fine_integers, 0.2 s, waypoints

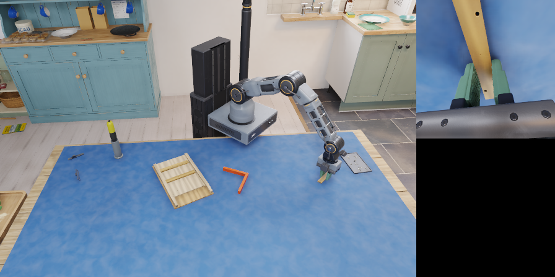R 597 -20 13, 2 -2 -100, 100 -8 2, 20. Base. Camera 910 -1187 1085, -54 58 -61, 74 67 -3
59692,-1982,1308,22869,21196,21,1959,0,0,0

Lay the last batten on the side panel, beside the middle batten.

58250,-3531,5243,23960,19844,200,0,2,0,3
